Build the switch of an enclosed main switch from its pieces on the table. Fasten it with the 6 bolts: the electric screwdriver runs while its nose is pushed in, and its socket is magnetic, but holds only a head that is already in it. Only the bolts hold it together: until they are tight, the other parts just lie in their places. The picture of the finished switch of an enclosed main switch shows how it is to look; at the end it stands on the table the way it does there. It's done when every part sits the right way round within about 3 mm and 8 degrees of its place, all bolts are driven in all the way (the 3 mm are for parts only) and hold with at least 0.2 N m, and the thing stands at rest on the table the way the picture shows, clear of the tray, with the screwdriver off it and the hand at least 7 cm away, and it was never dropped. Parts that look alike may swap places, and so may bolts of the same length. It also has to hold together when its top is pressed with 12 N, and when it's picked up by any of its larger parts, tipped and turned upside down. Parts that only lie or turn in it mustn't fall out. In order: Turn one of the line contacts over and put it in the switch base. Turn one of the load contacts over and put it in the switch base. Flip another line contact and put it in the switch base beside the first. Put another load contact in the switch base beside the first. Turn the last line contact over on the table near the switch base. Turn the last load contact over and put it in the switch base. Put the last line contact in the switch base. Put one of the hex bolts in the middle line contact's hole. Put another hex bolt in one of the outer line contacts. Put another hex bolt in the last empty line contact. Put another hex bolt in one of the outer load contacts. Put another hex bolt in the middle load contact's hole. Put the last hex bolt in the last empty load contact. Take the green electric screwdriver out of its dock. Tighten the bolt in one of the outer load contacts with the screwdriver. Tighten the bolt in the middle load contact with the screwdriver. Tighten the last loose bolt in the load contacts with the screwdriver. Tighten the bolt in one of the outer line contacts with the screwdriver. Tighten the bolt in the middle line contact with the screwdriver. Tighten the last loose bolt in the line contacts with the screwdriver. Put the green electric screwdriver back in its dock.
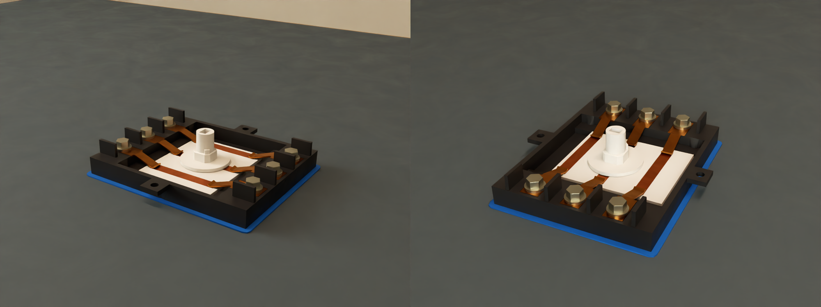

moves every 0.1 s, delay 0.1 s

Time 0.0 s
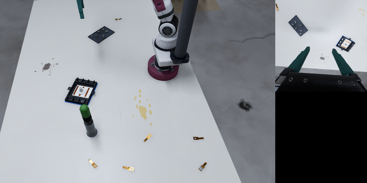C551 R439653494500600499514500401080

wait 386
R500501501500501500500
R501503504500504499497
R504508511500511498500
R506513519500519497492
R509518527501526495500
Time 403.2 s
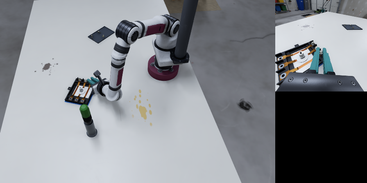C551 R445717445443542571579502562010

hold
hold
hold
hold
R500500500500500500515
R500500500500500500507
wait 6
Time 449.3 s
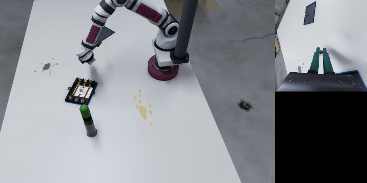C551 R440709471483572567572556458010

R493498467513471493500
R493498466513471493500
R493498465514471494500
R493499464515471495500
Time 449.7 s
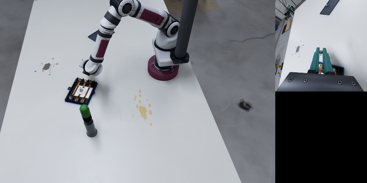C551 R438708457460561568586551504010

R492499462515471496500
R492499461516471497500
R493499460516471497500
R493499458517471498500
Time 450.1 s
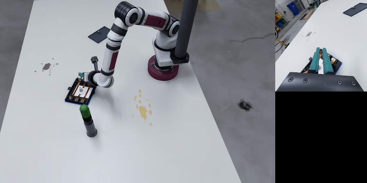C551 R435708443439550561579541546010

R492500456517472499500
R491502457516473500500
R493506463514477501500
R495510471510482501500
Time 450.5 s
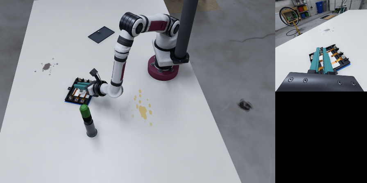C551 R431708423417538540550521584010

R497512483506489501500
R499512493
R499509498500499500500
R499505500
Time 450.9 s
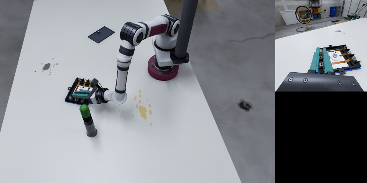C551 R430713416411534532538514592010

hold
hold
hold
hold
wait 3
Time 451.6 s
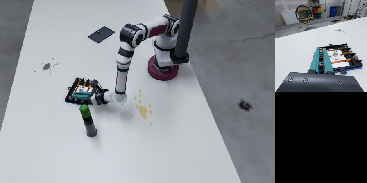C551 R430714417411534531538514591010

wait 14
R500502499
R501504499500500501500
R501504500
R500503500
R499503500
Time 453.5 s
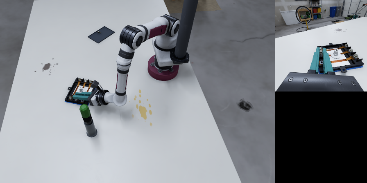C551 R430715416411533531538515591010

R499502501
hold
R500500501
R500500500503500500500
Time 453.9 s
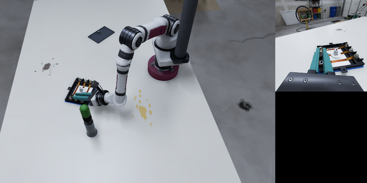C551 R430716417411533531538515591010

R500500499507500501500
R500500498509500502500
R500500498509500502500
R500501498508500501500
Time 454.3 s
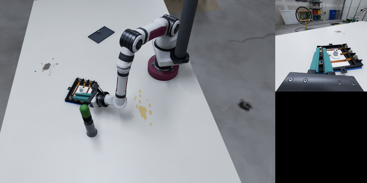C551 R430716416411529535538506592010

R500501499505500501500
R500501500503499501500
R500501500
R500502500500500500500
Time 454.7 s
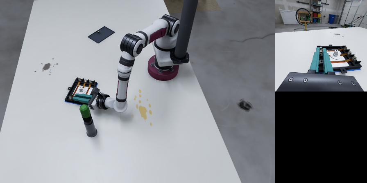C551 R430716416410525536537500593010

R500502500
hold
hold
hold
hold
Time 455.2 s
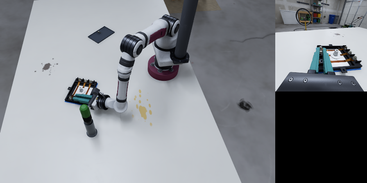C551 R430717416410525536537500593010

hold
hold
R500500500500500500514
R500500500500500500507
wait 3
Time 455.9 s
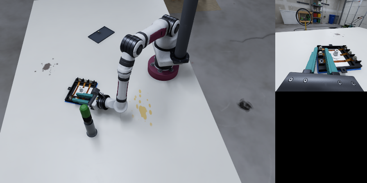C551 R430717416410525536537500593017

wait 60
R500499500
R500497501
R500492503498502500500
R500488507495505501500
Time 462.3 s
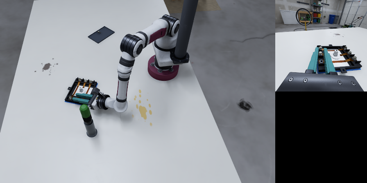C551 R430716416410525536537500593017

R501487516489510503500
R501488524484515505500
R502491530480519506500
R503494533478522508500
